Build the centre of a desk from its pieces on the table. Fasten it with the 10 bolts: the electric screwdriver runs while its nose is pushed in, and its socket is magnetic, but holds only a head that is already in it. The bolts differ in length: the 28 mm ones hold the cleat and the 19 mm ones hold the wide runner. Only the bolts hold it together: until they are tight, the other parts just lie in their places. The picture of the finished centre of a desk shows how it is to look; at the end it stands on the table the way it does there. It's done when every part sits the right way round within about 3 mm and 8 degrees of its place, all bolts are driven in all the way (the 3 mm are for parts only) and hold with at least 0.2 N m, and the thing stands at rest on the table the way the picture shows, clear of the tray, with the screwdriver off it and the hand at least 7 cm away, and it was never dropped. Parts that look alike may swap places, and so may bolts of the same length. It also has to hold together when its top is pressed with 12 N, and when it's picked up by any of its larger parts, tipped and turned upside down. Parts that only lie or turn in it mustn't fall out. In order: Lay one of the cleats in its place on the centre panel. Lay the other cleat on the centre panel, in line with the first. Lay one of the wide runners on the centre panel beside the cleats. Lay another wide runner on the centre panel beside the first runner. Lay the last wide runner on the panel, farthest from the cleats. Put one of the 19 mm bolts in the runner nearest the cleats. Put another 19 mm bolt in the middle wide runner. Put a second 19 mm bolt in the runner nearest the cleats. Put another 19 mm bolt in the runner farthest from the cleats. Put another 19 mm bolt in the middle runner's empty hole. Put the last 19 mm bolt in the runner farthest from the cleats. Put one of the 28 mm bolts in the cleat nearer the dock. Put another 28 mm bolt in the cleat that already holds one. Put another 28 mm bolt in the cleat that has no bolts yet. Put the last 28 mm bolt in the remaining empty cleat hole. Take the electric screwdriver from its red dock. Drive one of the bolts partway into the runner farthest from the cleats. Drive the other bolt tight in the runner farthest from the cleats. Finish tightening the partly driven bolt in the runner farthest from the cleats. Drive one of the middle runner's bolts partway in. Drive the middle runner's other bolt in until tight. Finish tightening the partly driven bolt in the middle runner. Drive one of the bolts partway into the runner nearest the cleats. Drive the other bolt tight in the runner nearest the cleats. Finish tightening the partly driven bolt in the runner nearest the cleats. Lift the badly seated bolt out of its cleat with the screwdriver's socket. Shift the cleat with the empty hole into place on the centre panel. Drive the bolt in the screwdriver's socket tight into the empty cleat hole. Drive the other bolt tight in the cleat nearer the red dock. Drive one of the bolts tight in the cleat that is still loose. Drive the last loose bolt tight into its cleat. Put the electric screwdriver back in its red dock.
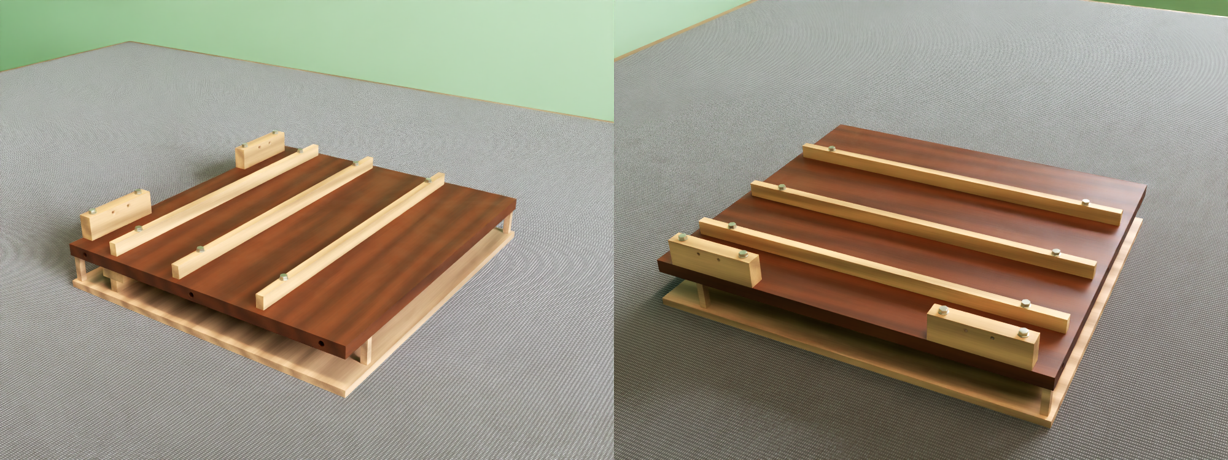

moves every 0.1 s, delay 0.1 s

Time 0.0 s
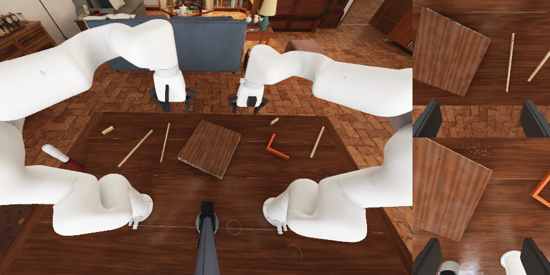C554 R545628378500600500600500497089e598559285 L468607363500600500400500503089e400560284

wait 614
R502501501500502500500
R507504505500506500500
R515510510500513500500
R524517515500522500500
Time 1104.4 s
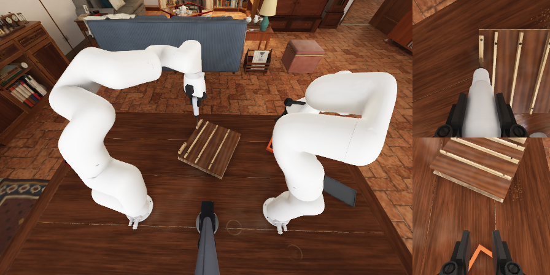C554 R588639372436576502502499600026e556565300 L485636406500600500590500456034e430564315

hold
hold
L500505499
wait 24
L500505499500499500500
L500504500500496500500
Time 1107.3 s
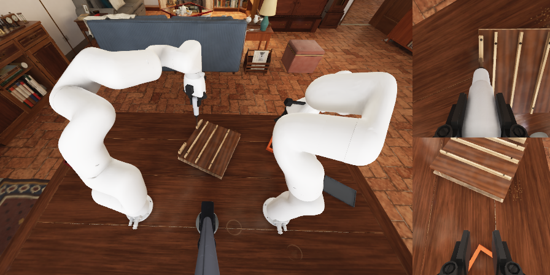C554 R588639372436576502502499600026e556565300 L485636406500600500589500455034e430564315

L500502500500494500500
L500501500500495500500
L500501500
L500500500
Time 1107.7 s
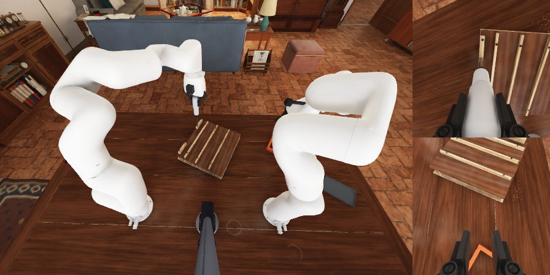C554 R588639372436576502502499600026e556565300 L485635406500600500592500461034e430564315

L500500500
L500498500
L500496501
L500494501
L500492501
L501489503
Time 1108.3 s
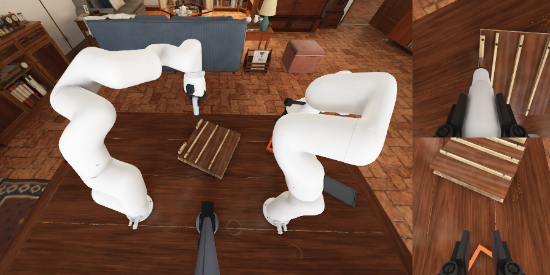C554 R588639372436576502502500600026e556565300 L485635406500600500592500461034e430564315

L502489505500501500500
L506488514500503500500
L510487523500504500500
L511491523500504500500
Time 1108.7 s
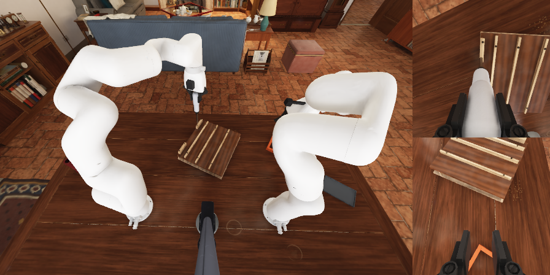C554 R588639372436577502502499600026e556565300 L487630410500600500591500459034e431565318

L508494518500503500500
L505497510
hold
hold
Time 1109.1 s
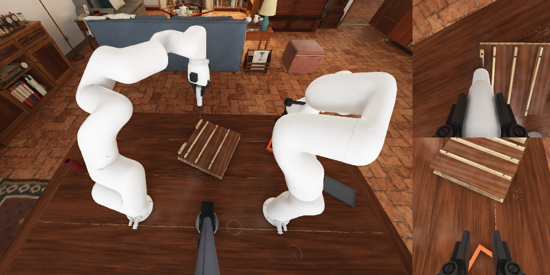C554 R588639372436577502502500600026e556565300 L490628417500600499590500456034e435571327

hold
hold
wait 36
L501502501
L502504502
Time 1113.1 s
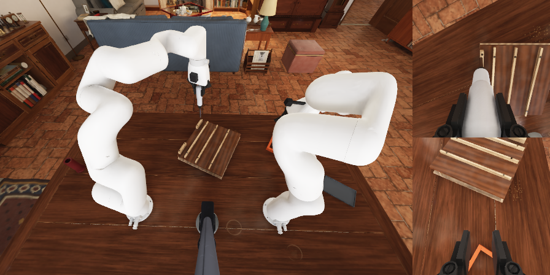C554 R588639372436576502502500600026e556565300 L490628417500600500590500456034e435570326

L502505501500501500500
L501503501
L501503501
L501504501
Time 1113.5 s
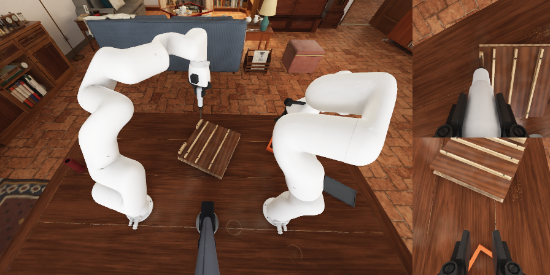C554 R588639372436576502502500600026e556565300 L491630418500600500589500455034e435571327

L502504501
L502502501
hold
hold
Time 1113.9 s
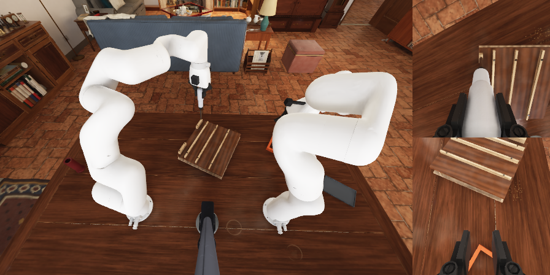C554 R588639372436576502502500600026e556565300 L491632418500600500589500455034e435571328

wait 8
L500500499
L500501499
hold
hold
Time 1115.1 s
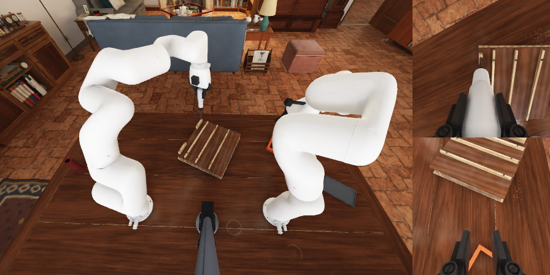C554 R588639372436576502502500600026e556565300 L492632418500600500589500455034e435571327

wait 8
L500500500
hold
hold
L500500500
hold
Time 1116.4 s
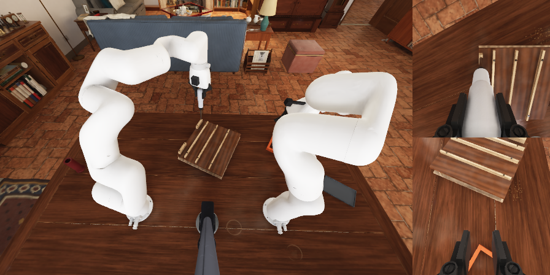C554 R588639372436576502502500600026e556565300 L491632418500600500589500455034e435571327

hold
L500500500
hold
hold
L500499500
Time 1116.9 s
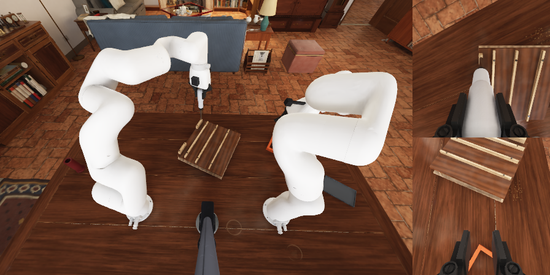C554 R588639372436576502502500600026e556565300 L492633418500600500589500455034e435571327

L500500500
hold
hold
hold
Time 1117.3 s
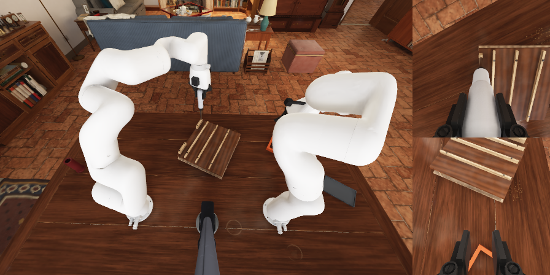C554 R588639372436576502502500600026e556565300 L491633418500600500589500455034e435571327

L500500500
hold
L500500500
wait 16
L499500500
hold
L498500500
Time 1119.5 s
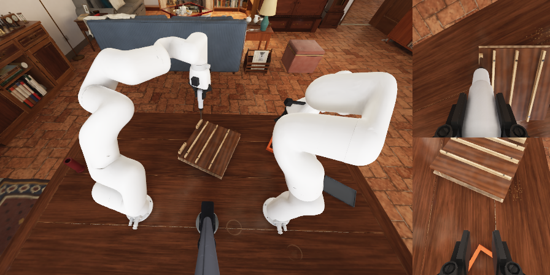C554 R588639372436576502502500600026e556565300 L491633418500600500589500455034e435571327

hold
L500499499
hold
hold
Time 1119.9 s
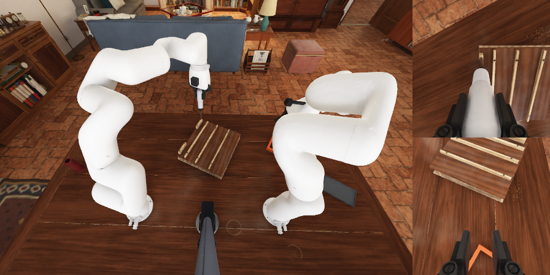C554 R588639372436576502502500600026e556565300 L491634418500600500589500455034e435571327

L501499500
L502499501
L501499501
L500500501
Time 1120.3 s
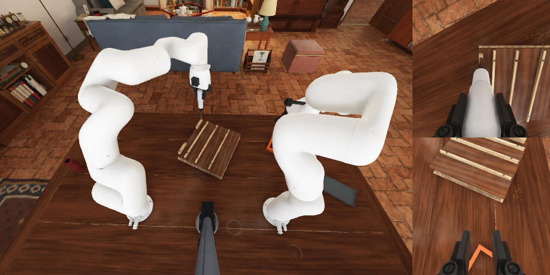C554 R588639372436576502502500600026e556565300 L492634418500600500589500455034e435571327

L499500501
hold
hold
L500499499
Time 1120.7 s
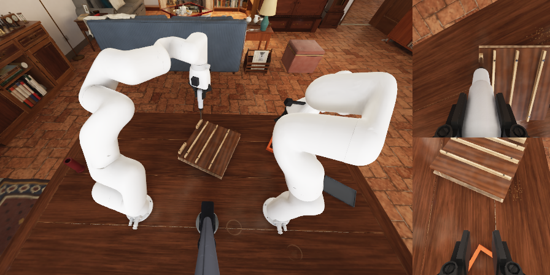C554 R588639372436577502502500600026e556565300 L491634418500600500589500455034e435571328

hold
hold
hold
hold
hold
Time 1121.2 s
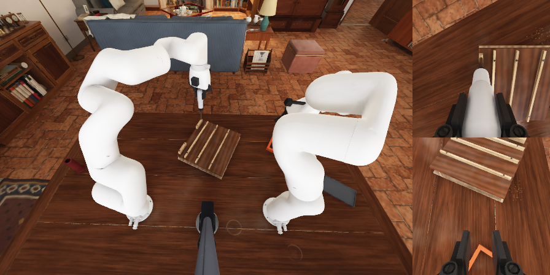C554 R588639372436576502502499600026e556565300 L491634418500600500589500455034e435571327

hold
L500501500
L500502500
L500504499
L499505499
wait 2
L500505499
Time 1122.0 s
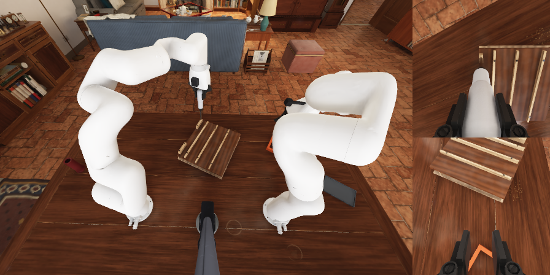C554 R588639372436576502502499600026e556565300 L491634418500600500589500455034e435571327

L500506499
hold
hold
L499506499
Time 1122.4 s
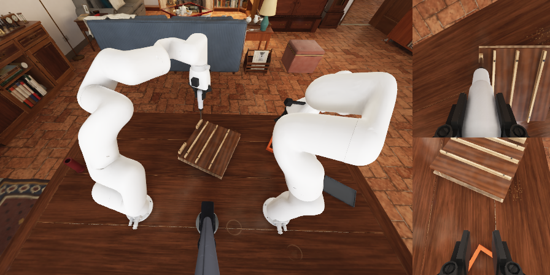C554 R588639372436576502502499600026e556565300 L491634418500600500589500455034e435571327

hold
hold
hold
hold
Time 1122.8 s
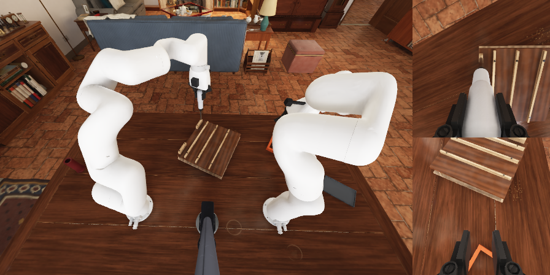C554 R588639372436576502502499600026e556565300 L491634418500600501589500455034e435571327

L499506499
hold
hold
hold
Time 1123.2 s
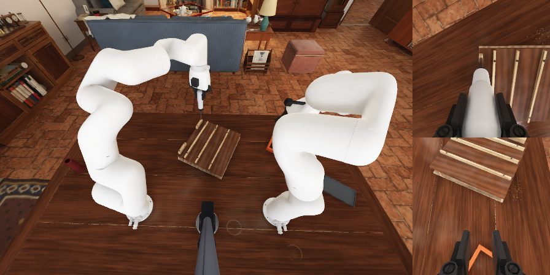C554 R588639372436576502502499600026e556565300 L491634418500600501589500455034e435571327

L500506499
hold
hold
L499506499
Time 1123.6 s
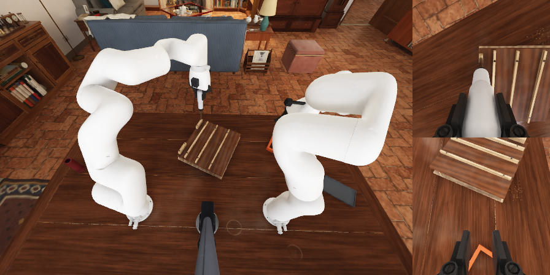C554 R588639372436576502502499600026e556565300 L491634418500600501589500455034e435571327

hold
hold
hold
hold
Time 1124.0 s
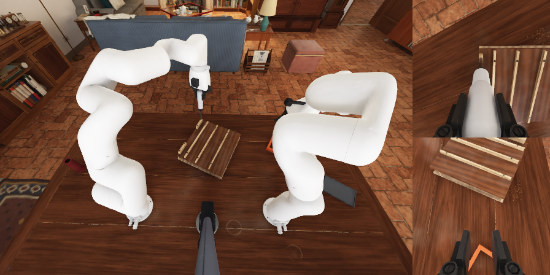C554 R588639372436576502502499600026e556565300 L491635418500600501589500455034e435571327

hold
hold
hold
hold
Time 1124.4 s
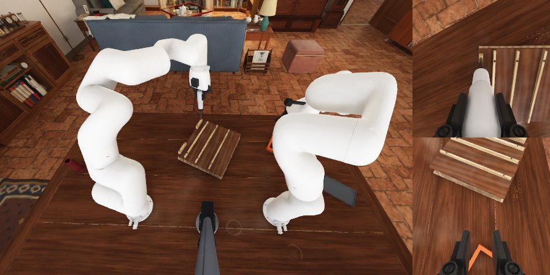C554 R588639372436576502502499600026e556565300 L491635418500600501589500455034e435571327

hold
L500506499
hold
hold
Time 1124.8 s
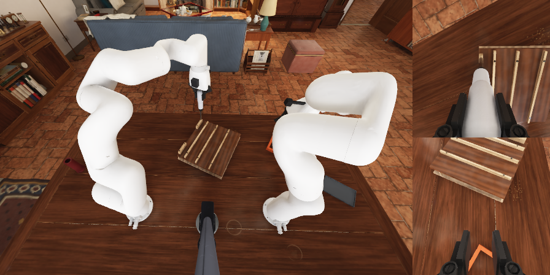C554 R588639372436576502502499600026e556565300 L491635418500600501589500455034e435571327

hold
L499506499
hold
hold
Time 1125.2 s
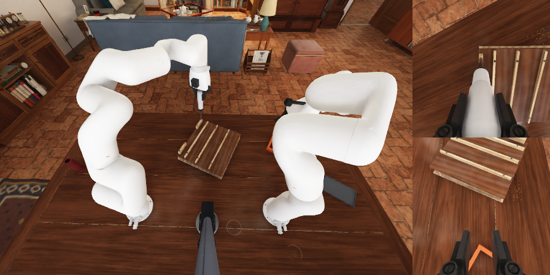C554 R588639372436576502502499600026e556565300 L491635418500600501589500455034e435571327

hold
hold
hold
hold
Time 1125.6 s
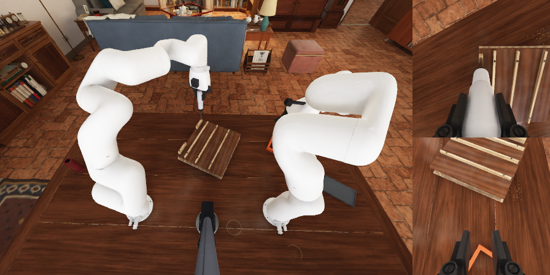C554 R588639372436576502502499600026e556565300 L491635418500600501589500455034e435571327

L499506499
hold
hold
L500506499
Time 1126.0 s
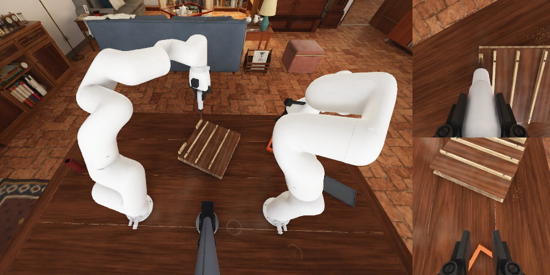C554 R588639372436576502502499600026e556565300 L491635418500600501589500455034e435571327

hold
hold
L499506499
hold
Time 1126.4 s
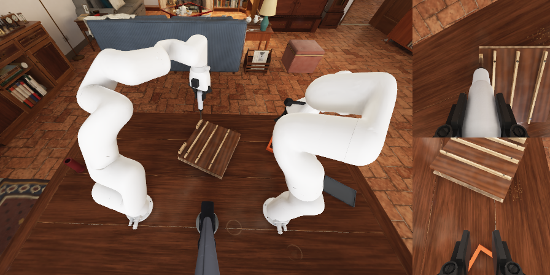C554 R588639372436576502502499600026e556565300 L491635418500600501589500455034e435571327

hold
hold
hold
hold
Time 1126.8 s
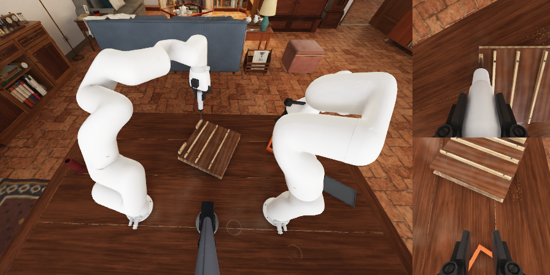C554 R588639372436576502502499600026e556565300 L491635418500600501589500455034e435571327

hold
L500506499
hold
hold
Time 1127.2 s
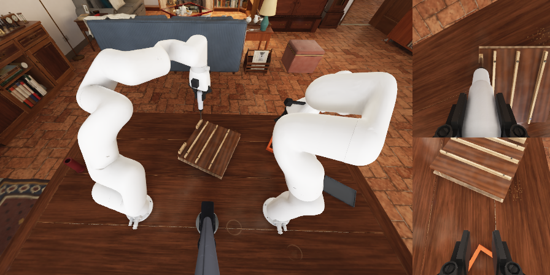C554 R588639372436576502502499600026e556565300 L491635418500600501589500455034e435571327

L499506499
hold
hold
hold
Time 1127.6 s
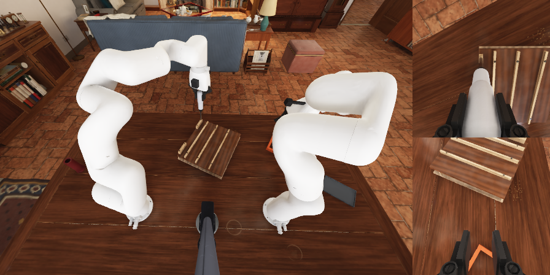C554 R588639372436576502502499600026e556565300 L491636418500600501589500455034e435571327

hold
L499506499
hold
hold
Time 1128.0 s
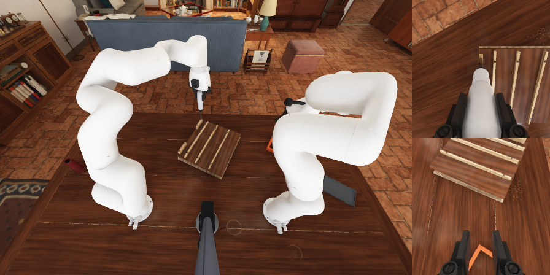C554 R588639372436576502502499600026e556565300 L491636418500600501589500455034e435571327

L500506499
hold
hold
hold
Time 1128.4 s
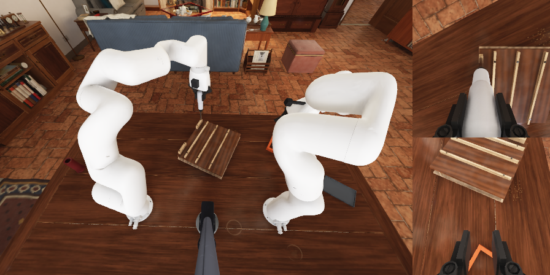C554 R588639372436576502502499600026e556565300 L491636418500600501589500455034e435571327

hold
L499506499
hold
hold
hold
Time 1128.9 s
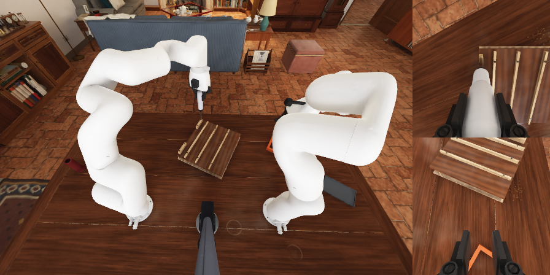C554 R588639372436576502502499600026e556565300 L491636418500600501589500455034e435571327

L500507499
hold
hold
L499506499
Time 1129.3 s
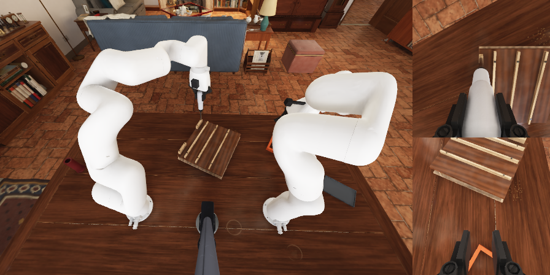C554 R588639372436576502502499600026e556565300 L491636418500600501589500455034e435571327

hold
hold
hold
Le504500498
hold
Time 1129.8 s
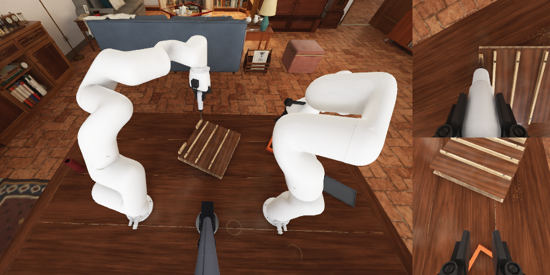C554 R588639372436576502502499600026e556565300 L491636418500600501589500455034e435571327

hold
hold
hold
hold
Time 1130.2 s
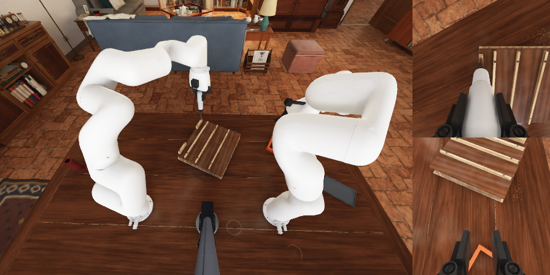C554 R588639372436576502502499600026e556565300 L491636418500600501589500455034e436571326

hold
hold
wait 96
L500505499499497500500
L500503500499493500500
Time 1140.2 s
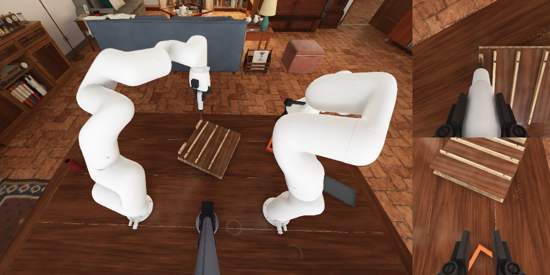C554 R588639372436576502502499600026e556565300 L491636418500600501589500455034e436570326

L500501500499494500500
L500501500
L501500500500499500500
L501500500
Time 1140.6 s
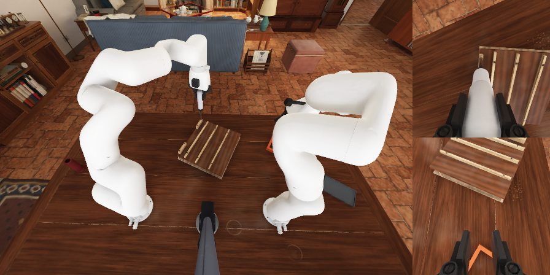C554 R588639372436576502502499600026e556565300 L491635418500600500592500461034e436571326

L501499500
L500497500
L500495500
L500494500
